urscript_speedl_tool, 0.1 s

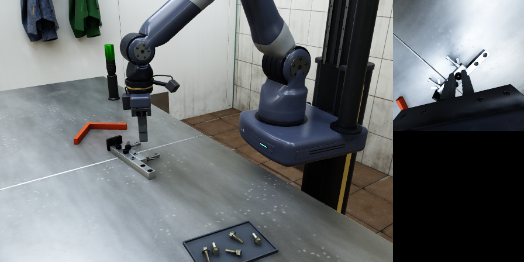R -139 377 861, 1 100 0, 14 0 -99, 16. Base. Camera 1218, 0 39 92, 100 0 0

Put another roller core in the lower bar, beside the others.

speedl(in_tool([-0.080, -0.052, 0.062, -0.02, -0.01, 0.22]), a=5)
rq_move(255)
set_base([0.000, 0.000, 0.00])
